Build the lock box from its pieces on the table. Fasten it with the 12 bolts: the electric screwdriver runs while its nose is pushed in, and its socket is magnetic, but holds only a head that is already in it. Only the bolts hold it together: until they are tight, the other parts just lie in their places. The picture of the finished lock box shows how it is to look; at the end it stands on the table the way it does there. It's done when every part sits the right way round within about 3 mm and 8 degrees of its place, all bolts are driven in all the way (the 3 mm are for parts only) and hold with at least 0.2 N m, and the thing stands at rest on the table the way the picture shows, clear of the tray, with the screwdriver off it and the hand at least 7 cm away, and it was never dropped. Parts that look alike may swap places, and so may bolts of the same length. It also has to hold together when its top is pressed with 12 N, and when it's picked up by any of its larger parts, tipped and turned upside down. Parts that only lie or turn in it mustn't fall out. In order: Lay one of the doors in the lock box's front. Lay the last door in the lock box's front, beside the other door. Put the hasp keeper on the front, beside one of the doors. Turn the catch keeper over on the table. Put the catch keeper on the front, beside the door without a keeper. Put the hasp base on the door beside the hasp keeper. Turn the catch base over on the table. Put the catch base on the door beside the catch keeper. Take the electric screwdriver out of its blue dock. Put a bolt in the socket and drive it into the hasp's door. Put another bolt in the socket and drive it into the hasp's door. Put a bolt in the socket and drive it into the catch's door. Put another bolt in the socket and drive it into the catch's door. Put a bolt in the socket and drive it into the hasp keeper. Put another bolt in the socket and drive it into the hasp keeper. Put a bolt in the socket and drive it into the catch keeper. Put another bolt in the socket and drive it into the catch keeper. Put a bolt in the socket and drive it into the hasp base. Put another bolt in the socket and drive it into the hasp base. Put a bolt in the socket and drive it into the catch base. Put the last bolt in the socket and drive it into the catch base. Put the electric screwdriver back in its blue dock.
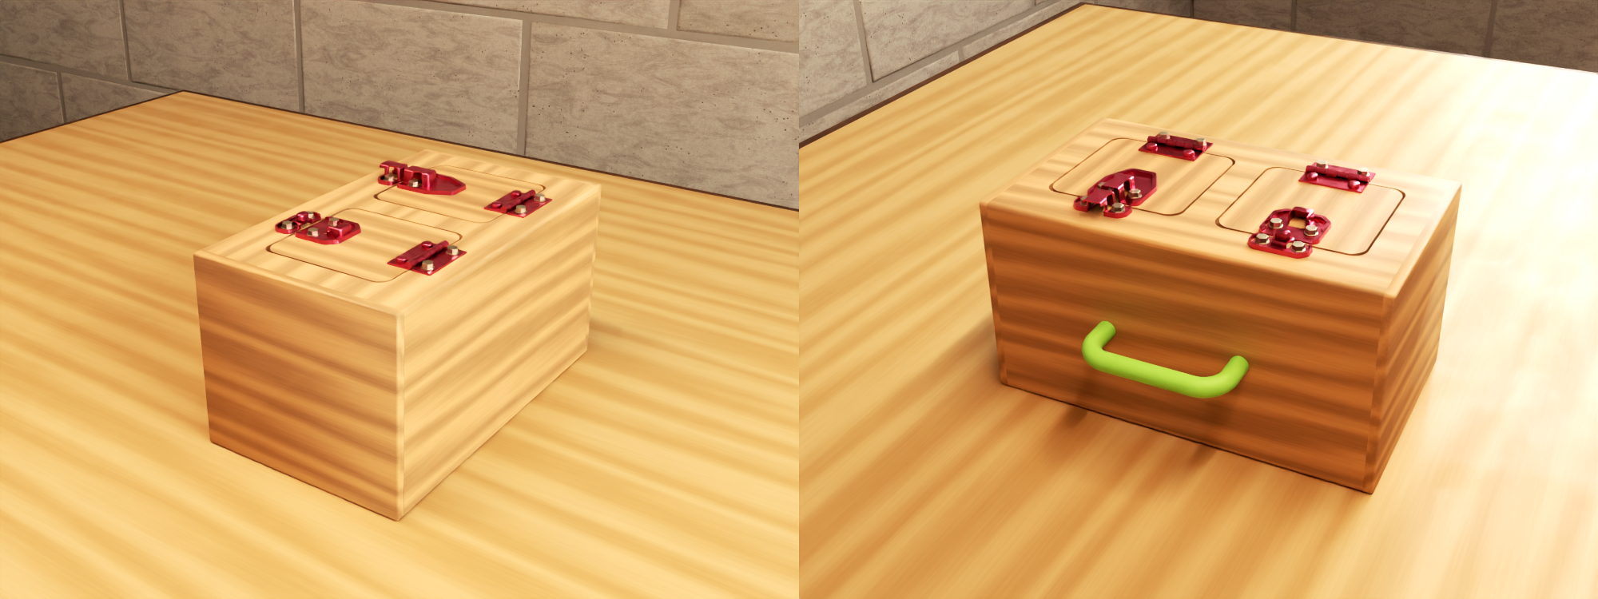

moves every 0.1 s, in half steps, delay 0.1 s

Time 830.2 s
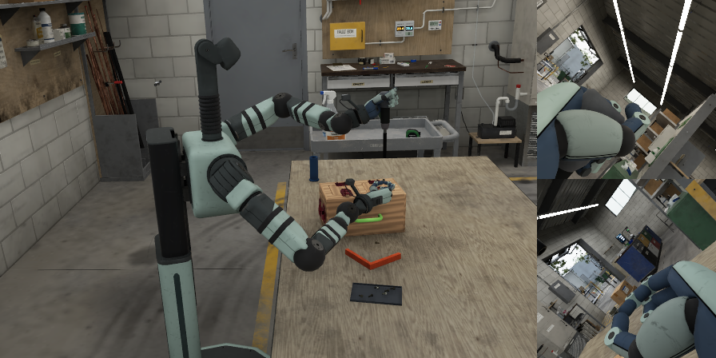C520 R588661675527481594596500472000t516534590i516545591m506538553r492536547e517674578 L597586667575470441446525419000t533447586i516470565m504473562r493475557e506603731

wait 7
R496498501500502500500 L496502501500498500500
R496498501500504500500 L494510502500496500500
R494498502502508499500 L492524503501492502500
R494498502502512499500 L495538504501488502500
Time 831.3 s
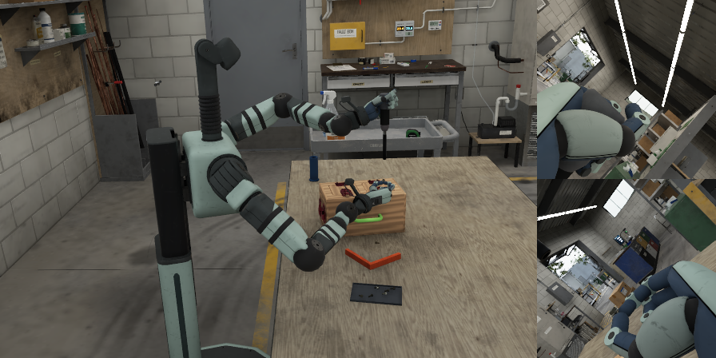C520 R588661675530481593595500469000t516534590i516545591m506538553r492536547e517675579 L597589667577470443449525418000t533447586i516470565m504473562r493475557e506603730

R496498501502516499500 L496548506500484500500m501489483
R499496503503516501500 L497552505500482500500
R496498501503514501500 L497548503500486500500
R496498501502510499500 L498536501500490500500
